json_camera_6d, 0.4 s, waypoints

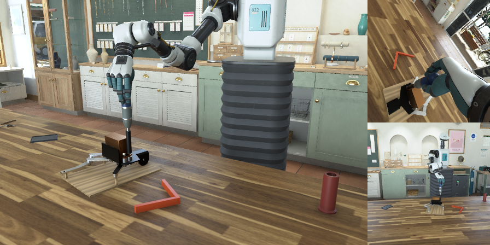R -182 -76 1039, 1 96 28, -6 28 -96, 23, tips 14 27 125, 23 64 125, 5 66 125, -10 43 56, -22 42 50. Base. Camera 474, 0 -96 -27
{"arm": {"position": [-0.182, -0.076, 1.039], "rotation": [0.998, 0.004, -0.058, -0.057, 0.276, -0.959], "gripper": 0.023, "thumb": [0.014, 0.027, 0.125], "index": [0.023, 0.064, 0.125], "middle": [0.005, 0.066, 0.125], "ring": [-0.010, 0.043, 0.056], "little": [-0.022, 0.042, 0.050]}, "base": [0.000, 0.000, 0.000]}

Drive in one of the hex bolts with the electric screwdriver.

{"arm": {"position": [-0.183, -0.077, 1.040], "rotation": [0.998, 0.002, -0.058, -0.056, 0.279, -0.959], "gripper": 0.008, "thumb": [0.018, 0.057, 0.114], "index": [0.021, 0.048, 0.119], "middle": [0.005, 0.051, 0.119], "ring": [-0.010, 0.042, 0.056], "little": [-0.021, 0.042, 0.050]}, "base": [0.000, 0.000, -0.001]}
